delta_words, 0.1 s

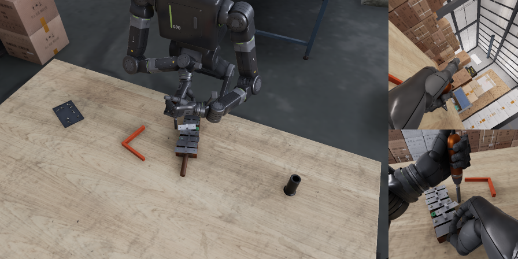R -5 1019 948, 46 74 -49, -73 -1 -69, 0, tips 18 40 106, 19 50 107, 7 45 64, -11 42 58, -22 42 52. L -114 874 903, -76 -21 61, 60 9 79, 0, tips 67 -95 79, 22 -32 70, 5 -30 61, -11 -29 59, -29 -50 72. Base. Camera 1083, 1 77 64, 100 -1 0

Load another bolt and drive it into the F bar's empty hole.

R right 0t500503498i500498499r500500500l501499501 L right 1 down 2 away 2 tipaway 0t498499501i501497494m500497497r500498497l500500500 B500500500
